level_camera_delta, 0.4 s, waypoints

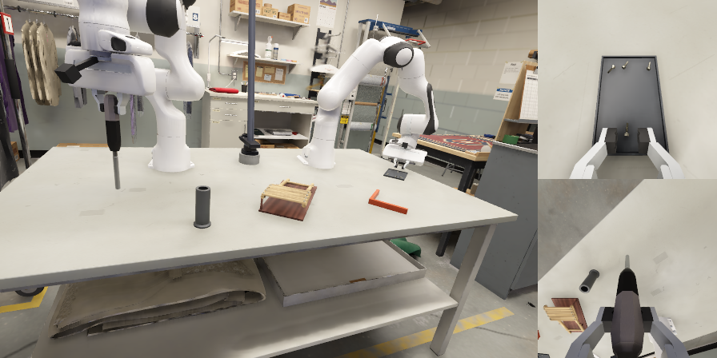R -329 98 640, 0 100 0, -96 0 29, 27. L 711 369 1425, -37 70 -61, -86 0 52, 22. Camera 406, 3 33 94, 100 -10 0

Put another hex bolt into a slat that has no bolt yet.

R500499500500500500473 L500504500500500500500
